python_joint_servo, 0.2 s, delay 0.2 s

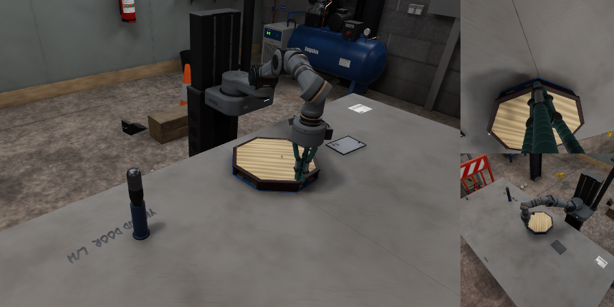R joints -2 32 53 48 -28 94 -81, 641 -232 64, 0 0 -100, 41 -91 0, 6. Torso joints 611. Base. Camera 1183 -1043 715, -63 58 -52, 66 75 4
arm.servo_j([-0.040, 0.552, 0.931, 0.839, -0.490, 1.641, -1.421])
arm.gripper.move(0.006)
torso.move(0.611)
base.move(0.000, 0.000, 0.000)

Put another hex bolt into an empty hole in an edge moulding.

arm.servo_j([-0.056, 0.574, 0.929, 0.859, -0.481, 1.615, -1.417])
